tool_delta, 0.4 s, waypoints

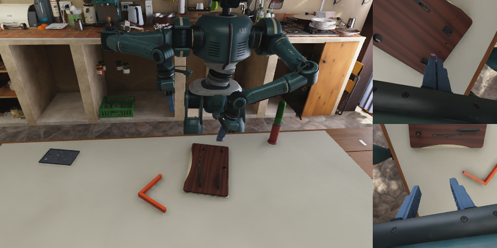R -48 497 892, 14 99 0, 8 -1 -100, 54. L 171 696 939, -27 96 0, -25 -7 96, 1. Base. Camera 1543, 1 55 83, 100 -2 0

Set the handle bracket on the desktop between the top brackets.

R479490482501484500500 L504537527502471544502 B500500500
